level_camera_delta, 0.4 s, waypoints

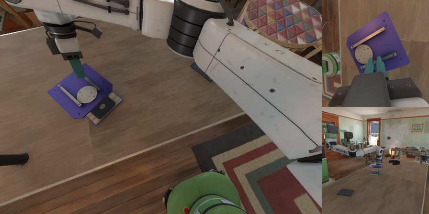R -291 344 266, -14 92 -36, -57 22 79, 12. Base. Head -20 68. Camera 522, 0 93 37, 100 0 0

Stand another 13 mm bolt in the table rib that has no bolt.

R658530545535493469500 B500500500 E499500
